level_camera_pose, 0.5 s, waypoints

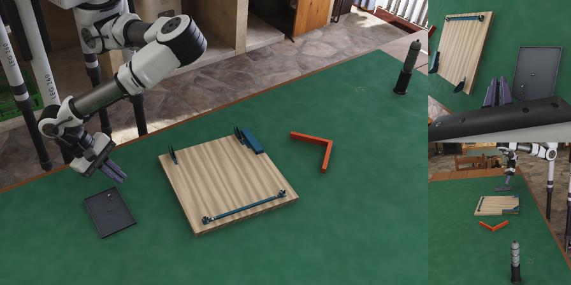R -249 818 767, 59 81 -5, -53 34 -77, 6. Base. Camera 896, 0 67 74, 100 0 0
R438704442559581495447534423006 B500500500

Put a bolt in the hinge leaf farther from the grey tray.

R439704442560579486475502403007
